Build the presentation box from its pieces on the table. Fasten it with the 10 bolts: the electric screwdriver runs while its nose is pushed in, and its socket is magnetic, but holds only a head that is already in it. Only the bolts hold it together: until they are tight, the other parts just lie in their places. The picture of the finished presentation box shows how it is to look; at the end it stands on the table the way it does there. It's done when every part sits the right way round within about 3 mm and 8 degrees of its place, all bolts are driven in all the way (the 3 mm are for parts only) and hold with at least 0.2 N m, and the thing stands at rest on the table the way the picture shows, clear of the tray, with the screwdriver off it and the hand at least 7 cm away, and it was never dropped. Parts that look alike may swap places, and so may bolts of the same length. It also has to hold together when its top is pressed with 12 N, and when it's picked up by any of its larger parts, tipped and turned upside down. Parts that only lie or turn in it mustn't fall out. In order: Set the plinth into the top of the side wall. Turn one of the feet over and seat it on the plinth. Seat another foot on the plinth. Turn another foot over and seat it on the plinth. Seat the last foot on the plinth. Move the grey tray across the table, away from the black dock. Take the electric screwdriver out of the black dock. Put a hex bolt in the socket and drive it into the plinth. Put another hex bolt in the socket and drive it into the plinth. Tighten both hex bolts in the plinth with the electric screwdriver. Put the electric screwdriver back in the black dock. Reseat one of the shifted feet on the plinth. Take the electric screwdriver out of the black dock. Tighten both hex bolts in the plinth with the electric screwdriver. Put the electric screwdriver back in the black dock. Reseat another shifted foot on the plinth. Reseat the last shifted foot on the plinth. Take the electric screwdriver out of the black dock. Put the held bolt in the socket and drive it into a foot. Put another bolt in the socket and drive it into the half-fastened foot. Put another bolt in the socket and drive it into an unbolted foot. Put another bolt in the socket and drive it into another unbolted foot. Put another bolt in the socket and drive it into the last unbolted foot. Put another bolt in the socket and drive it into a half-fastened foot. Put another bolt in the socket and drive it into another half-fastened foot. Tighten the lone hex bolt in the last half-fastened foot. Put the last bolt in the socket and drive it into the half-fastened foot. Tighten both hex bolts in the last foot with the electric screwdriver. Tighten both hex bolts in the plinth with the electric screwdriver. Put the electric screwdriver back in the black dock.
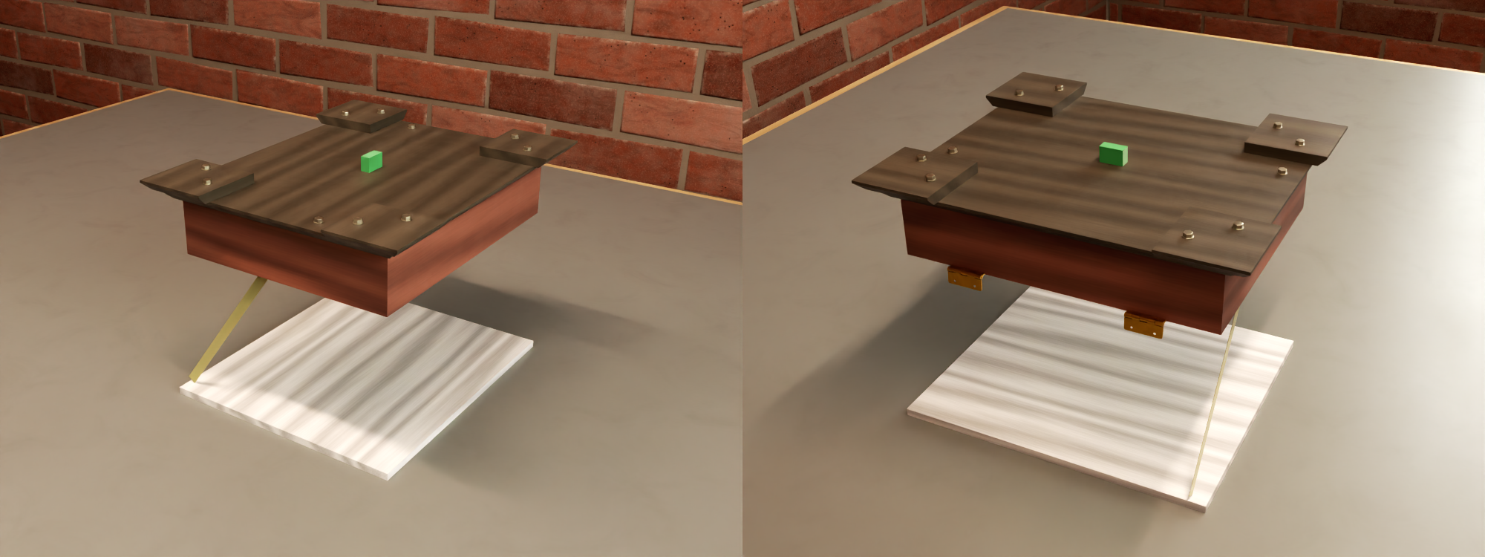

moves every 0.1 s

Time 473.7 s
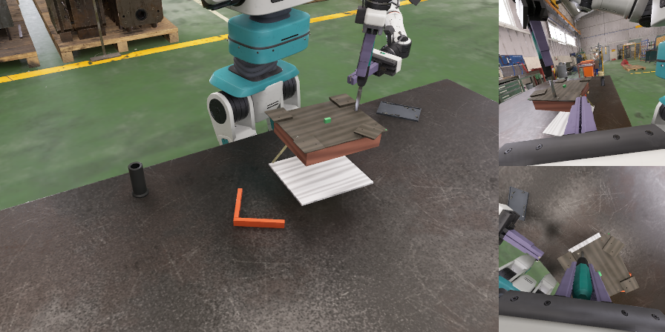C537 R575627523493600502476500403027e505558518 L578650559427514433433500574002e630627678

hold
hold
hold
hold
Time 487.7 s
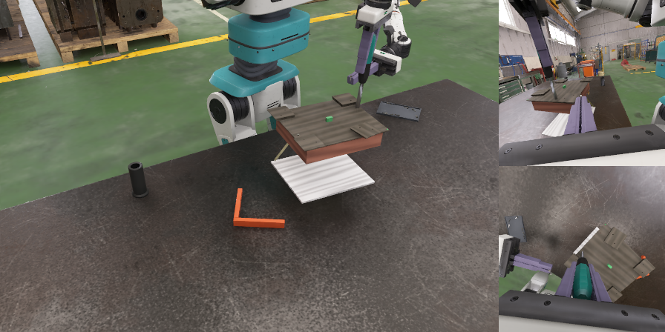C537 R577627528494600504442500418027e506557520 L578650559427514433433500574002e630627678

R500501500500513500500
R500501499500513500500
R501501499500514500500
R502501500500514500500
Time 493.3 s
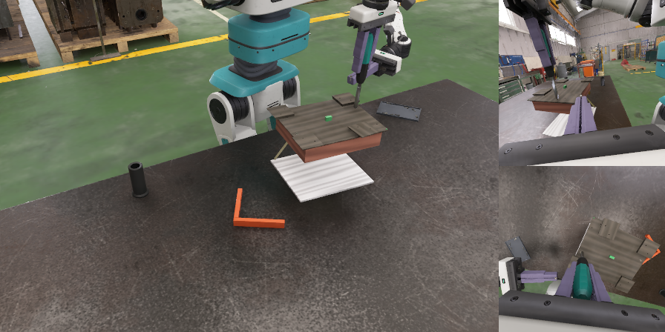C537 R576627528496600506419500441027e504556519 L578650559427514433433500574002e630627678

R500502499500515500500
R502502500500515500500e501496503
R502502500500509500500
hold
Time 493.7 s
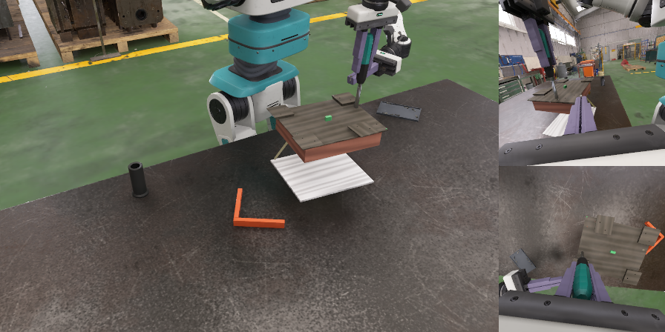C537 R576627528497600507410501456027e504554520 L578650559427514433433500574002e630627678

hold
hold
hold
R500500500
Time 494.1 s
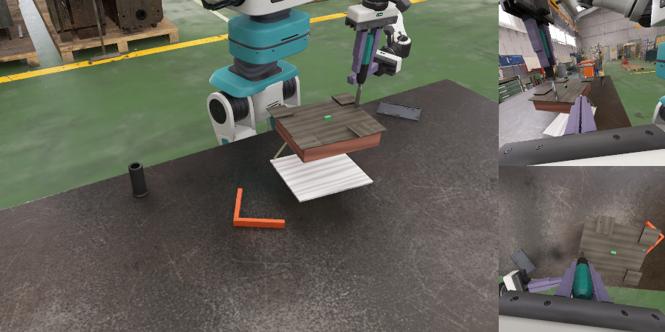C537 R576627528497600507410501456027e504554520 L578650559427514433433500574002e630627678

R499498500
R499497500500497500500
R500496500500492500500
R500496501499483500500
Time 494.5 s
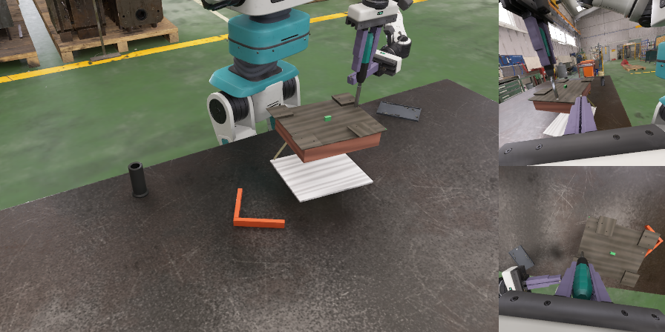C537 R576626528496600507414500448027e504554520 L578650559427514433433500574002e630627678

R498498502499471500500
R496499503500463500500
R496499502500460500500
R497500501500464500500
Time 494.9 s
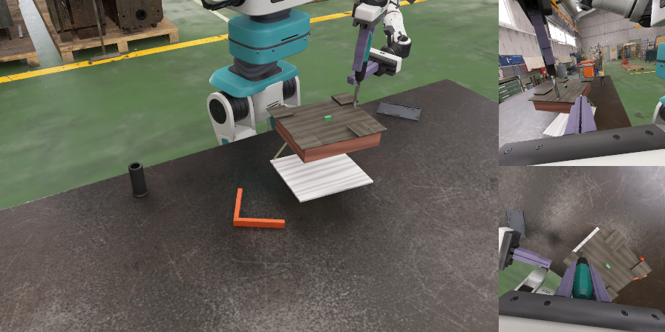C537 R574626529494600503455500411027e504556519 L578650559427514433433500574002e630627678

R497500501500472501500
R499499500501482500500
R500499500501492500500
hold
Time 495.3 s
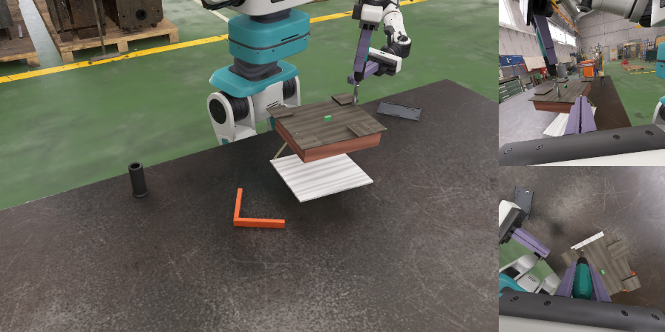C537 R574626529493600502476500403027e505558518 L578650559427514433433500574002e630627678

hold
hold
hold
hold
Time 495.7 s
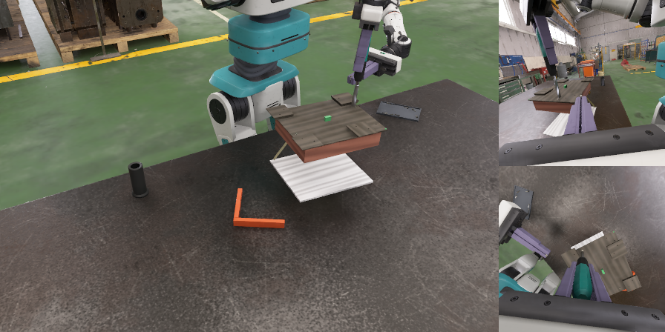C537 R574626529492600502476500403027e505558518 L578650559427514433433500574002e630627678

hold
hold
hold
hold
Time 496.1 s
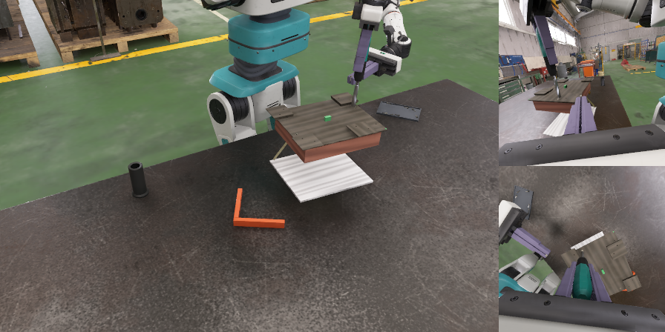C537 R574626529492600502476500403027e505558518 L578650559427514433433500574002e630627678

hold
hold
hold
hold
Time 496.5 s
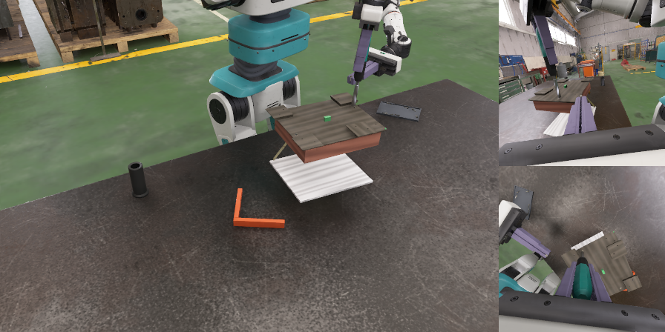C537 R574626529492600502476500403027e505558518 L578650559427514433433500574002e630627678

hold
hold
hold
R501499500
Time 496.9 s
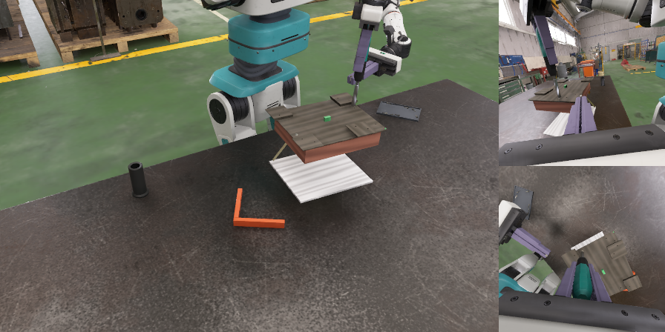C537 R574626529492600502476500403027e505558518 L578650559427514433433500574002e630627678

R505499500
R506500500
R504500500
R501501500
